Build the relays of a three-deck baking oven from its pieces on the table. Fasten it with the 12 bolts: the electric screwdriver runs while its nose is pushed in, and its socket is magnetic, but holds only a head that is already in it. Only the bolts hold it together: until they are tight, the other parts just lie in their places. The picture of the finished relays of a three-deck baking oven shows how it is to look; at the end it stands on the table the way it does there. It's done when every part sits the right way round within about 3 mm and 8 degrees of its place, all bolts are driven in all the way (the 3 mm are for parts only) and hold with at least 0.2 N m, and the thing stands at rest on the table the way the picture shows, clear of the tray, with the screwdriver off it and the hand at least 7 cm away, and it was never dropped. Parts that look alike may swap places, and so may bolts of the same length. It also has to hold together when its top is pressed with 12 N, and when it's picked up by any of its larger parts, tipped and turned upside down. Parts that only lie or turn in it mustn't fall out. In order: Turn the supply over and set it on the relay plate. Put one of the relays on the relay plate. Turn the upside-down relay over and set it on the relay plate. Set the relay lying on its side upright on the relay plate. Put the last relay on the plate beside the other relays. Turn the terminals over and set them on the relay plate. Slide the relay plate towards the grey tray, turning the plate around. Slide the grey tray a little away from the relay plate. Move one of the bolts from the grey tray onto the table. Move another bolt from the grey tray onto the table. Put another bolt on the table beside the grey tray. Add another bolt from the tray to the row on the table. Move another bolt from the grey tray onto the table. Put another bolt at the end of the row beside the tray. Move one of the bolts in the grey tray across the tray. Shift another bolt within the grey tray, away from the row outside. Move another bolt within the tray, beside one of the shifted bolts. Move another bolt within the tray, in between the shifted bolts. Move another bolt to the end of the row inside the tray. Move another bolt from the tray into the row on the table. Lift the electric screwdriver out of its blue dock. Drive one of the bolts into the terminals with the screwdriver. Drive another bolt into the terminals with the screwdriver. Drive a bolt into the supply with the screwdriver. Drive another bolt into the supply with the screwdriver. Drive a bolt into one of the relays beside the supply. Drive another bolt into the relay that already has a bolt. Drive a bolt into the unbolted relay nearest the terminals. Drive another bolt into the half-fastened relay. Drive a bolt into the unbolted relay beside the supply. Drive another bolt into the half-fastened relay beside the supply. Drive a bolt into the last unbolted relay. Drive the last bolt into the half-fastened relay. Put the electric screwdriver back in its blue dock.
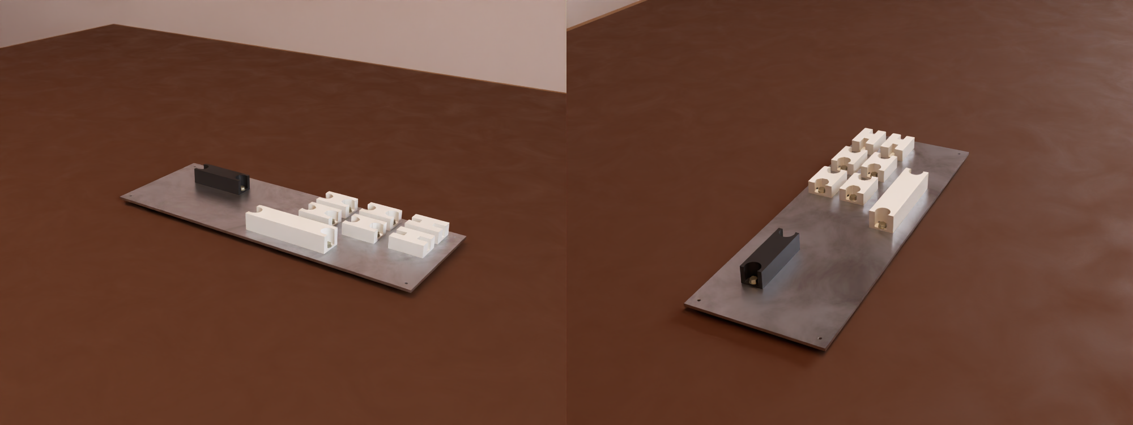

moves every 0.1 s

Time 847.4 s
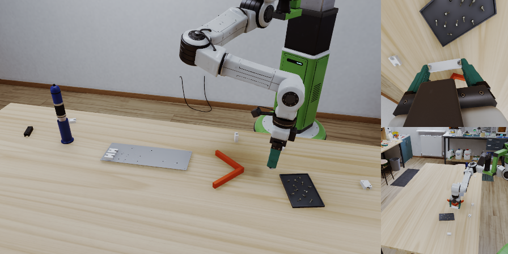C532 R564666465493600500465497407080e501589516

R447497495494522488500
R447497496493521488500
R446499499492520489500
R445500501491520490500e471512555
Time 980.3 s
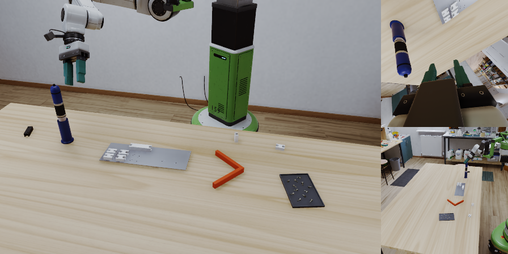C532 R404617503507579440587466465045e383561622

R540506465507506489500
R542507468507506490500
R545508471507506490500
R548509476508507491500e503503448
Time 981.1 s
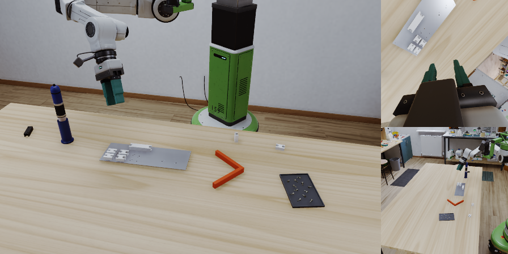C532 R443624482520588457566455440045e384565578

R554511492509507494500e516503452
R554512493509508495500
R553512495509508496500
R554513499510508497500
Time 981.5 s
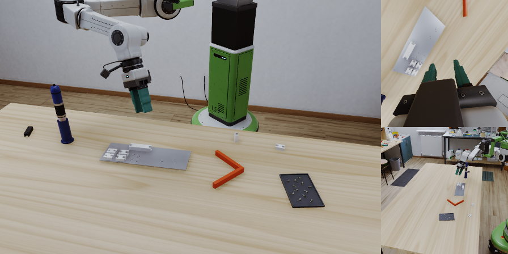C532 R466630478523592467555460427045e392568558

R554510502510508497500e528503457
R553511504509508498500
R551512506509508499500
R550512510509508500500
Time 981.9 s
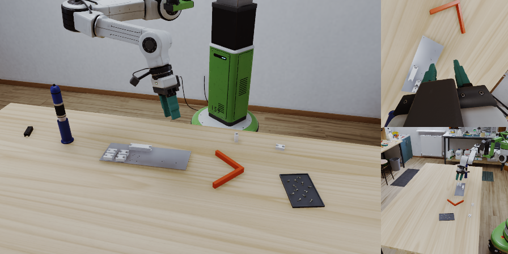C532 R488635480522595477545469416045e404570540

R548514514508508500500e533505468
R546515518508508501500
R545514521508508501500
R542516526507508502500
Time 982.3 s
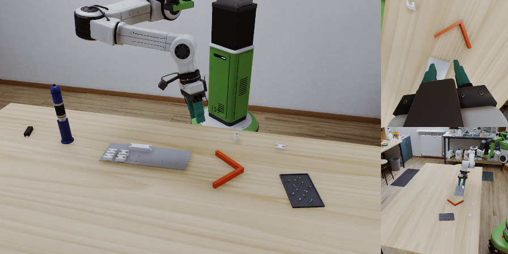C532 R508641487519597487534481408045e418573527

R540517530506508503500e534509479
R538518533506507503500
R536519534506507504500
R535524535505508504500e539516482
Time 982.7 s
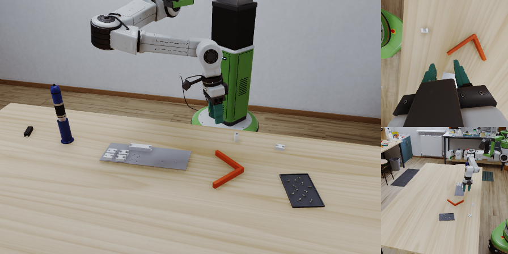C532 R524649500513599494524491403045e433578519

R534526533504509505500
R531529528504509506500
R528531522504508506500
R523531515503507505500
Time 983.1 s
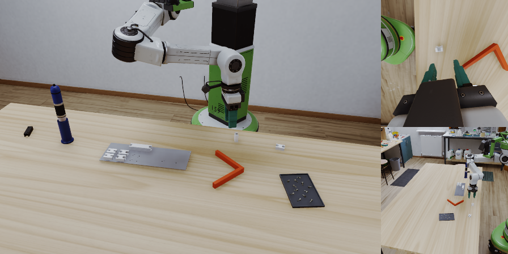C532 R538661512504600499512498401045e451587513

R517526509501505504500e527515497
R511518504500503502500
R506511502500502501500
hold
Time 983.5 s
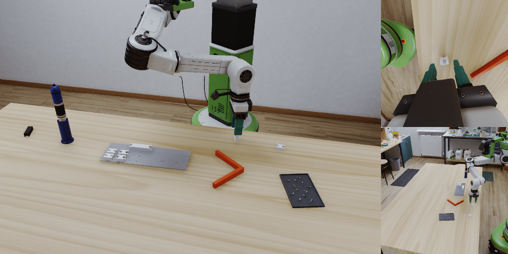C532 R543670514500600500507500400045e459592512

hold
R500499500
hold
hold
R500500500
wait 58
R500498500
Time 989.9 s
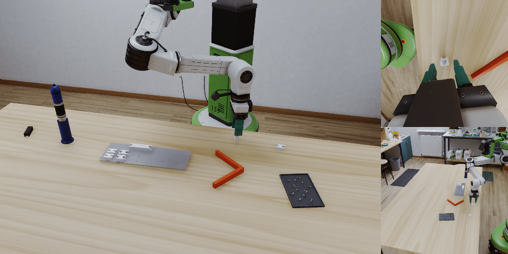C532 R543670514500600500507500400045e460592512

R500497500
R500495500500500502500
R500494499500500504500
R499494499500500508500
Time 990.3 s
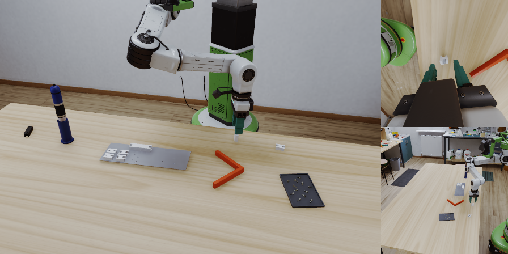C532 R543668514496600500506500400045e461590512

R498495498500500512491
R498496497500500516500
R498497497499501518500e540486497
R499499498499500520500
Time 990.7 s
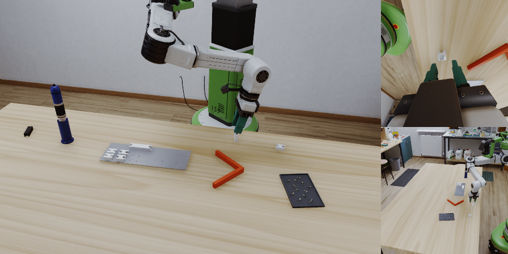C532 R542667513473596499506501400036e474586510

R500499498499500520500e542501503
R502500500499500520500
R503501502498500520500
R505501503498500519500
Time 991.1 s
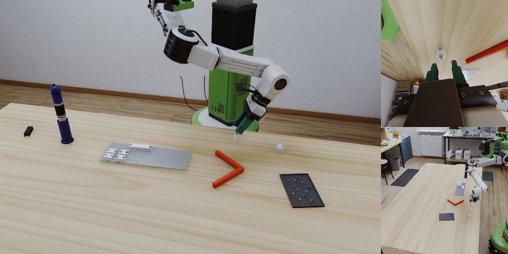C532 R543667513446584498506501400036e492586512

R506502504498500518500e544501513
R505503504498499515500
R505504504499499511500
R503504503499500506500e518502508
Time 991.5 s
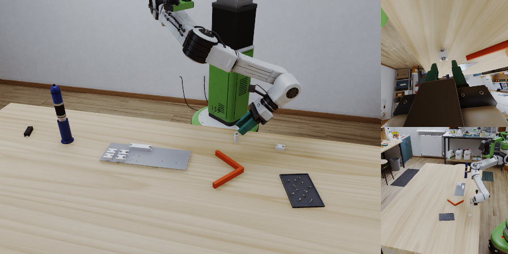C532 R545668514431572496506501400036e508588517

R501504501499500503500e511496504
hold
R500501500
hold
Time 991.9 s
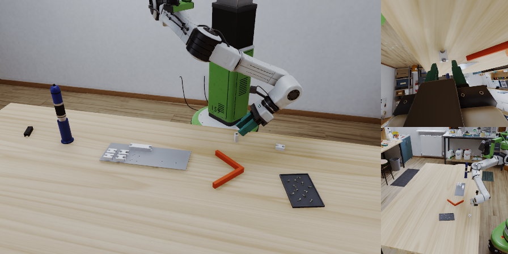C532 R546669514429571496506500400036e511587518

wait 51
R500501500
R499502500
R499505500e502500501
R499508500e504499502
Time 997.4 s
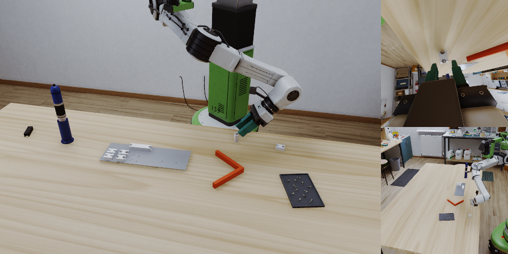C532 R545670514429571496506500400036e511588518

R500510500
R499511501
R500510501e504503502
R500509500e506499503
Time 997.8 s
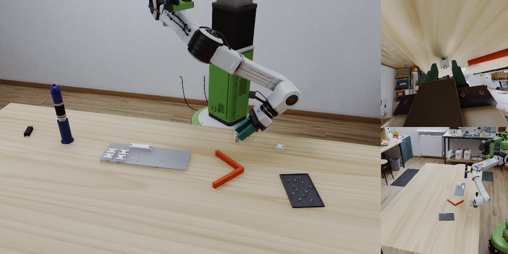C532 R545675514429571496506500400036e513589519

R500507500
R500505500
R500504501
R500501500
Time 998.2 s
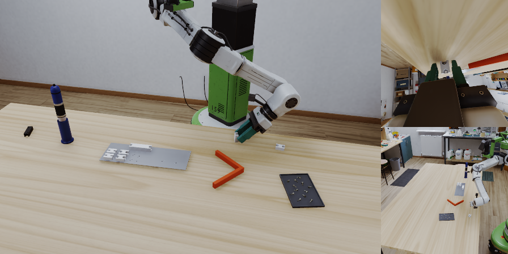C532 R545677514429571496506500400036e514590520

hold
R500499500500500500476
hold
hold
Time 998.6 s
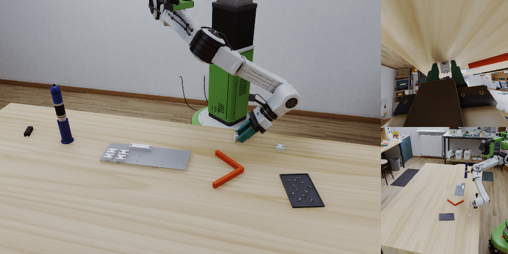C532 R545677514429571496506500400028e514590520

hold
hold
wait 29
R500499500
R499497500
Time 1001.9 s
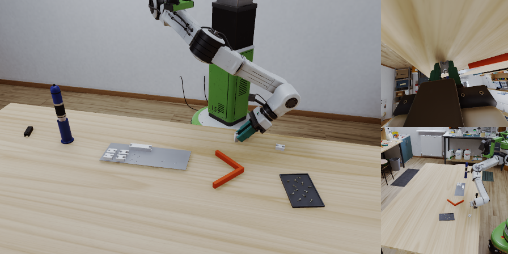C532 R545677514429571496506500400022e514590520

R498493499500500499500
R495489497500500497500
R489487494499501494500e471495486
R482485490498501491500e454498482
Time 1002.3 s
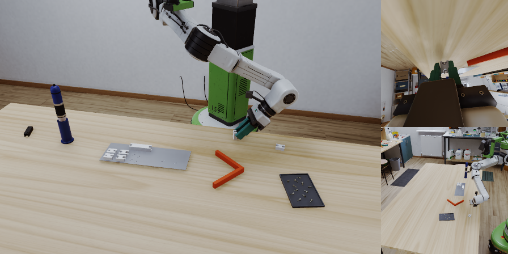C532 R543673513433574495506499400022e507587517

R474485485498501487500e440498481
R469485481497501484500e430495483
R465489479497502482500
R462491479497502481500
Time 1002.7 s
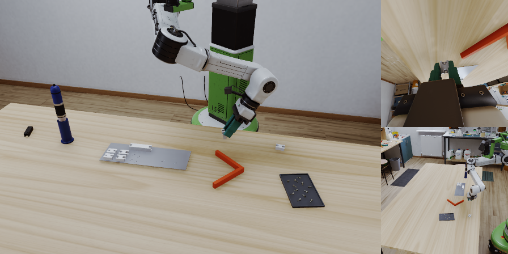C532 R530668506451587493503494400022e479585510

R461492478497501481500
R460495479498501481500
R460497480498502481500e420508520
R460498482498502480500
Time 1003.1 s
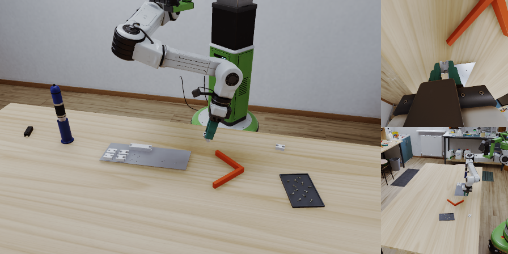C532 R514665497477597490499490401022e445585514

R460498483498502480500
R460499483498502481500
R459499484499502481500
R458500486499502481500
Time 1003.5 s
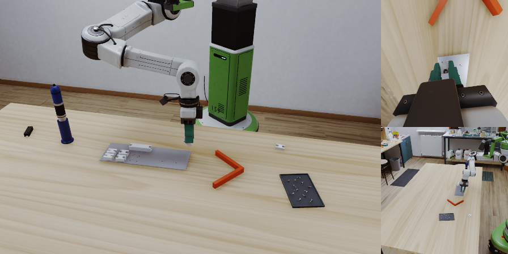C532 R497665490505599488492489401022e417589530

R458500488499502480500e450510549
R458501489500502480500
R457501489500501480500
R456501489500501481500
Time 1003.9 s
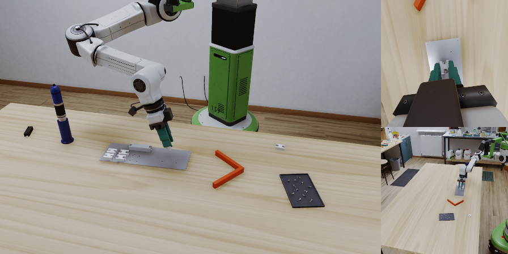C532 R478665485533594487487491401022e398594551

R456504490500502481500
R456506492501502481500
R459509494501501481500
R463511495501500483500
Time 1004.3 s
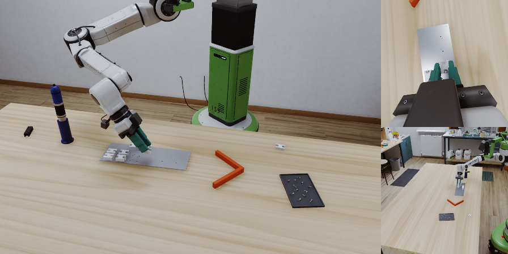C532 R460667482557581486483496402022e392601566

R470511496501500486500e503519511
R478510497501500490500
R487507498501500495500
R495505499500500498500
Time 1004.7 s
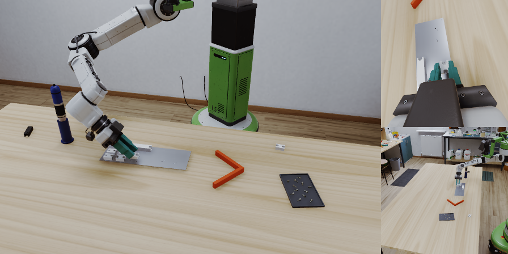C532 R450672480569571487482500402022e394608570

R499502500
hold
R500500500
hold
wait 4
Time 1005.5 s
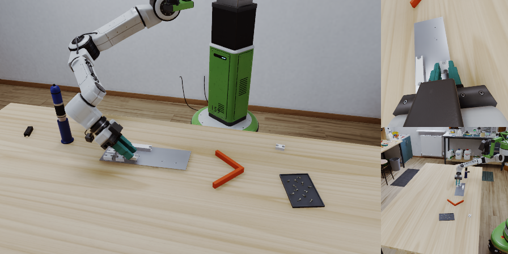C532 R450672480569571487482499402022e394609570

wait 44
R500502500
R500504501501499499500
R500506501
R500506500
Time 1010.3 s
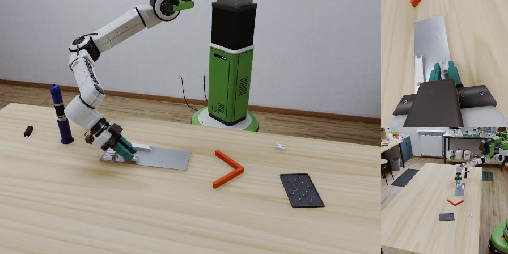C532 R450674480570570488483500401022e395610569

R500506500
R501504501
R501502501
R500502500
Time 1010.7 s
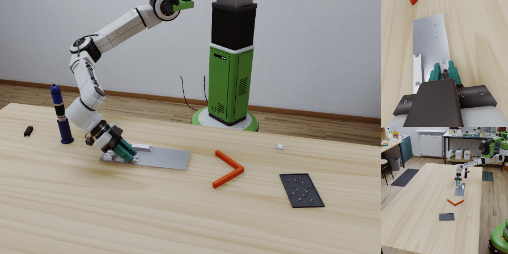C532 R450676480570570488483500402022e395611569

hold
hold
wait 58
R501502501500500501515
R501502501500500501507
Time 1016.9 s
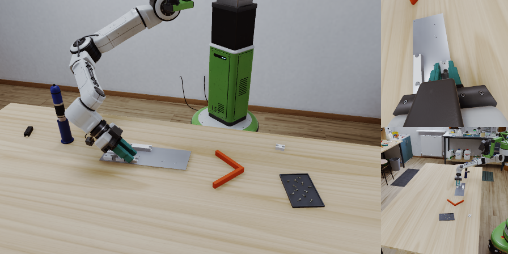C532 R450676480570571488483500401022e395611569

hold
hold
hold
hold
R499498500
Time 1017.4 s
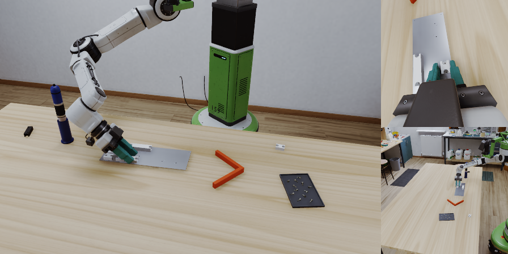C532 R450676480570571488483500401029e395611569

R499496500
R500494500
R502490500
R507487501499499501516e496491499
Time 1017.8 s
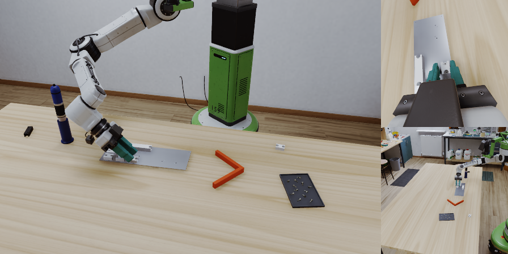C532 R450674480570571488483500401029e395610569

R515485502497496503500
R526486504495493505500
R537488506493491507500
R545490508492489509500e501486486
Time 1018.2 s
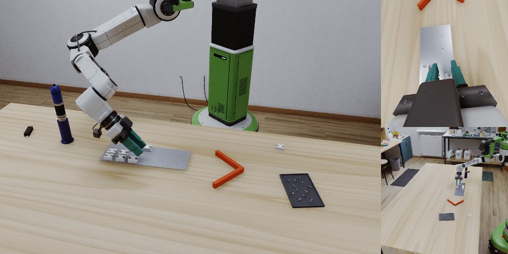C532 R460668482565575489492493401037e394606568

R550492509492488510500
R553493509492487510500
R555495509492487510500
R555496510492487510500e518491465
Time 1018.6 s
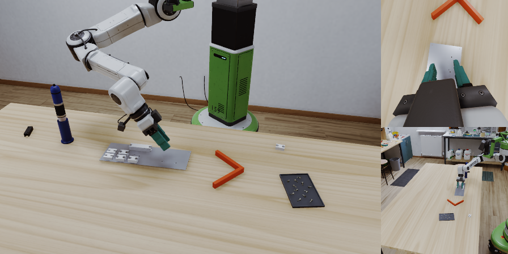C532 R482665485555583491512481403045e397601557

R555498510493486510500
R554499510493486510500
R554499510494486510500
R553500510494485510500
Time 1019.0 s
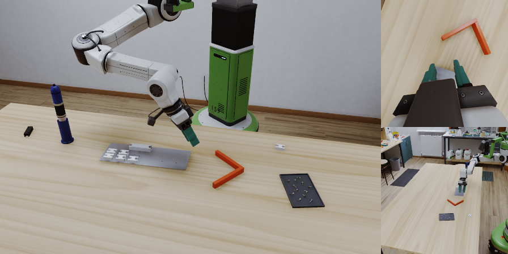C532 R505665489544590493535476409045e409599540

R553501508495485510500e544491459
R553501508495485510500
R554500508496485510500
R555500510496484509500
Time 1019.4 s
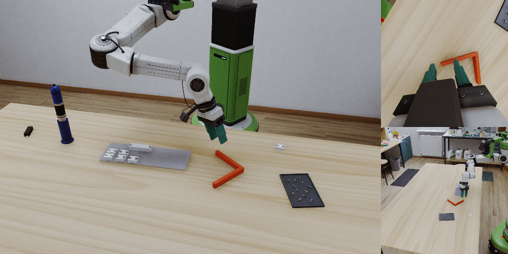C532 R528665493531595495558477422045e429595523

R555502510497484509500e563489470
R554504509497484510500
R554504509498484510500
R554504509498484509500
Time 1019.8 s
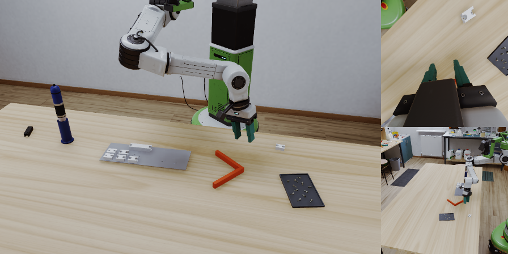C532 R551667497518598498577484439045e457591512

R554506509499484509500e571494494
R552508509499485508500
R548511508500485508500
R540513507500487507500
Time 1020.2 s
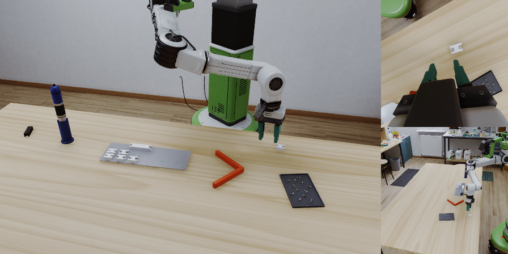C532 R573670500506600500591495458045e487590512

R531512505500490505500
R521509503500493503500e531501509
R511506501499496502500
R504503501
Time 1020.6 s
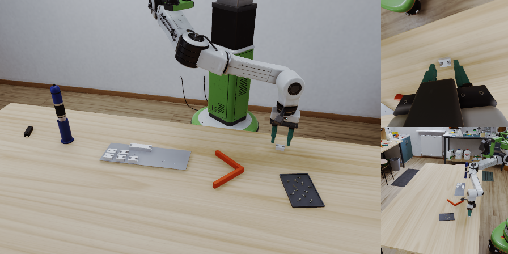C532 R583674501500600500595500469045e501591515

R501501500
hold
hold
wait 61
R500501500
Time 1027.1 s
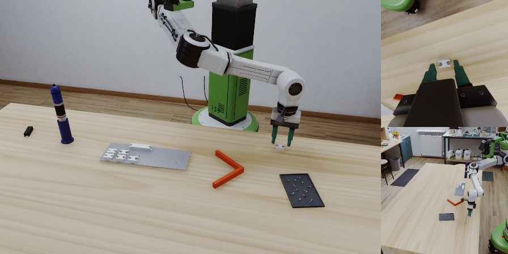C532 R583675501500600500595500469045e502591516

R499503501500501500500
R499506501
R499509500501502500500
R500511500
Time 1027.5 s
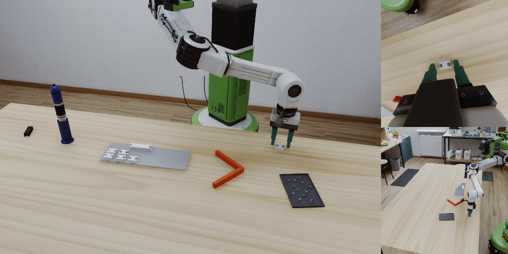C532 R583677501500600500594500467045e502593516

R500509500500501500500
R500506500
hold
hold
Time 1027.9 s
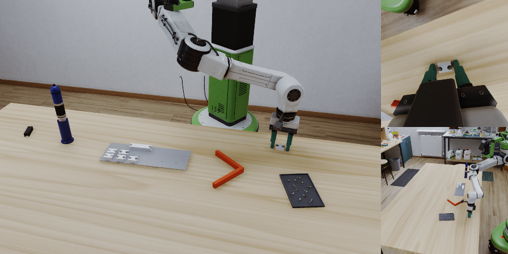C532 R583680501500600500594500466045e502595517

R500499500500500500476
hold
hold
hold
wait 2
